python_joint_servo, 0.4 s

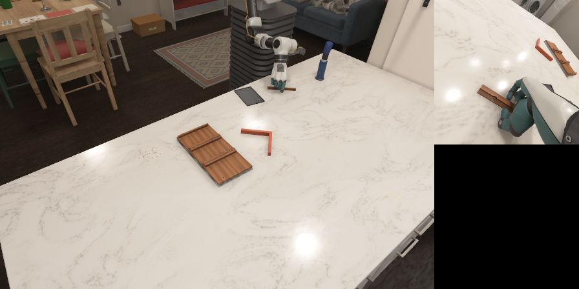R joints 34 15 76 -5 -79 39, 582 -394 -2, -5 10 -99, 73 -68 -10, 12, tips 17 28 107, 18 64 108, 7 45 63, -10 43 56, -22 42 51. Torso joints 276. Base. Camera 1497 -1433 832, -61 42 -67, 58 82 -1
arm.servo_j([0.589, 0.259, 1.323, -0.082, -1.383, 0.689])
arm.gripper.move(0.012)
arm.move_thumb(0.017, 0.028, 0.107)
arm.move_index(0.018, 0.064, 0.108)
arm.move_middle(0.007, 0.045, 0.063)
arm.move_ring(-0.010, 0.043, 0.056)
arm.move_little(-0.022, 0.042, 0.051)
torso.move(0.276)
base.move(0.000, 0.000, 0.000)

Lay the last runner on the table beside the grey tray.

arm.servo_j([0.592, 0.272, 1.348, -0.069, -1.407, 0.679])
arm.gripper.move(0.015)
arm.move_thumb(0.017, 0.027, 0.107)
arm.move_index(0.017, 0.068, 0.108)
arm.move_middle(0.007, 0.044, 0.070)
arm.move_ring(-0.010, 0.040, 0.062)
arm.move_little(-0.021, 0.039, 0.056)
